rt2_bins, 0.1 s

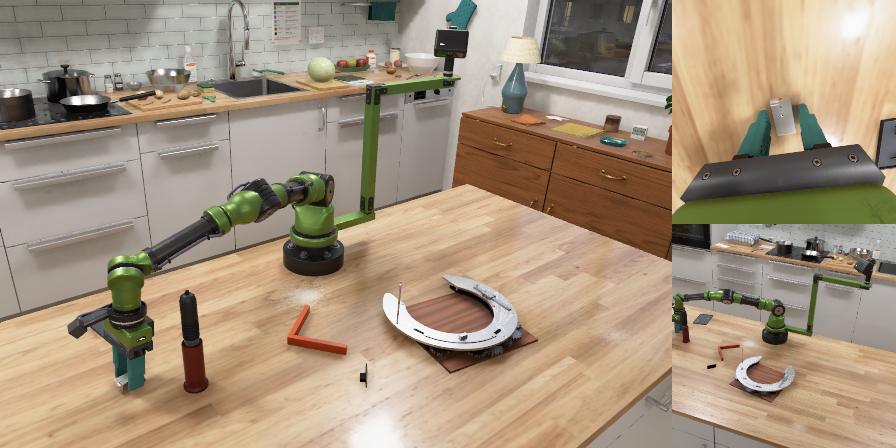R 203 -582 22, 2 -11 -99, -98 -17 0, 40. Camera 1101 -796 747, -71 56 -42, 61 79 3

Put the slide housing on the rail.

0 128 128 128 128 128 127 255
